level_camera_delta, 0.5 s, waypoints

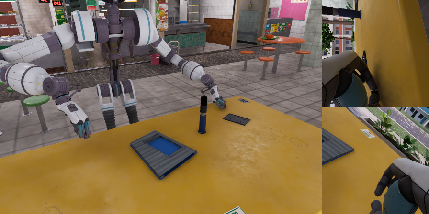R -369 528 852, 0 100 0, 71 0 -70, 2, tips 25 42 133, 27 75 135, 9 54 93. L 461 689 1486, 73 63 -25, 32 1 95, 1, tips 24 -41 134, 27 -71 135, 9 -56 79. Base. Camera 1458, -1 42 91, 100 3 0

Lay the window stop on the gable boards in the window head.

R500500500501500499499t500502500i500499500m500500500 L500501501500500500499t500499500i500501500m500500500 B501499500
